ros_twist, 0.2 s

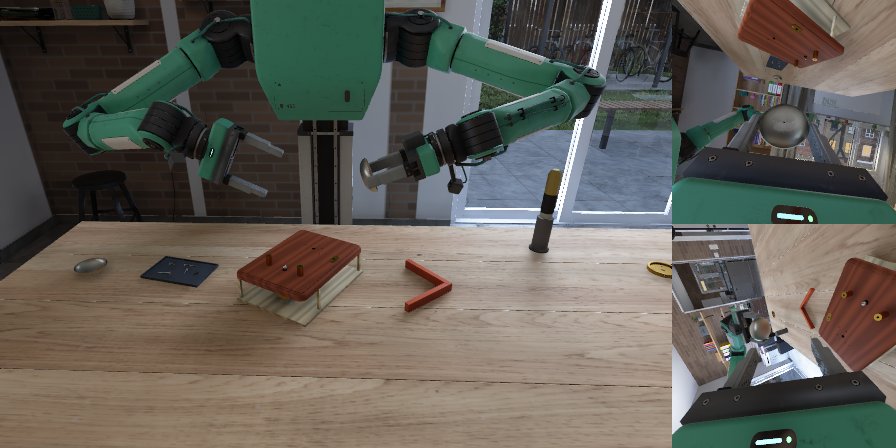R 507 -71 274, 1 91 -41, 0 -41 -91, 77. L 491 128 266, -1 -93 -38, 100 -1 -1, 69. Base. Camera 1284 92 537, -90 -4 -43, -4 100 -1

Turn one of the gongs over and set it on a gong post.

right_twist: {linear: {x: -0.003, y: 0.002, z: 0.078}, angular: {x: 0.60, y: 0.00, z: 0.00}}
right_gripper: {position: 0.083}
left_twist: {linear: {x: 0.028, y: -0.217, z: 0.105}, angular: {x: -0.59, y: 0.01, z: 0.00}}
left_gripper: {position: 0.059}
cmd_vel: {linear: {x: 0.000, y: 0.000}, angular: {z: 0.00}}
